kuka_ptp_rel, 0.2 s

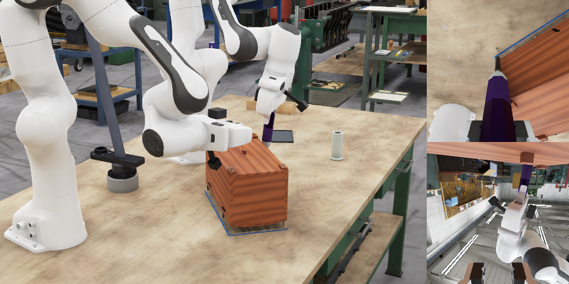R joints 27 -11 -5 158 120 67 27, 425 -65 285, 25 96 -7, -97 25 -1, 25. L joints 27 -15 -5 149 5 56 -154, 412 201 235, -19 -2 -98, 11 -99 0, 28. Camera 1131 -1455 757, -46 83 -32, 88 48 -1

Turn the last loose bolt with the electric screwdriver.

L: PTP_REL {A1 0.20, A2 0.76, A3 0.12, A4 0.78, A5 0.27, A6 -1.56, A7 0.00}
L: GRIP(0.0)
